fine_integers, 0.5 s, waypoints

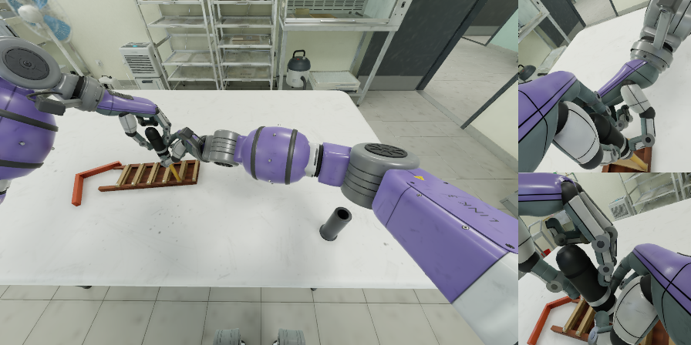R 529 270 897, -20 86 -48, 97 23 1, 14, tips 18 26 107, 18 66 107, 7 45 63, -10 43 56. L 532 261 947, -2 -6 -100, -65 76 -3, 22, tips 15 -24 124, 24 -62 125, 7 -61 125, -10 -43 56. Base. Head 0 50. Camera 182 0 1237, 64 0 -77, 0 -100 0
52889,26956,89739,-13429,-17099,-8073,1446,1770,2606,10691,1772,6630,10747,656,4473,6292,-1021,4336,5568,53160,26147,94652,10748,-29065,717,2189,1496,-2438,12447,2379,-6163,12485,654,-6091,12531,-976,-4307,5564,0,0,0,0,8732

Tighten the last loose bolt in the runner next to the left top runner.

52741,27075,89663,-13485,-17052,-7980,0,1871,4513,9887,2188,4564,9534,658,4455,6347,-1018,4279,5575,53200,26166,95323,10762,-29043,716,679,1545,-4752,11763,2169,-5377,12275,535,-4965,12040,-975,-4313,5566,0,9,0,0,8724
